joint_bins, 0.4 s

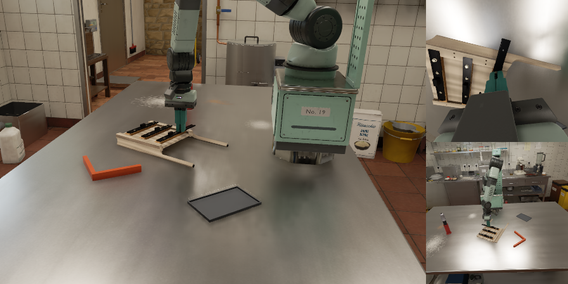R joints -21 54 -25 121 69 22 30, 394 -29 49, 0 0 -100, -100 2 0, 5. Camera 167 1158 469, 9 -93 -36, -99 -11 3

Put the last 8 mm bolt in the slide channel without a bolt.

115 134 112 126 139 140 183 14
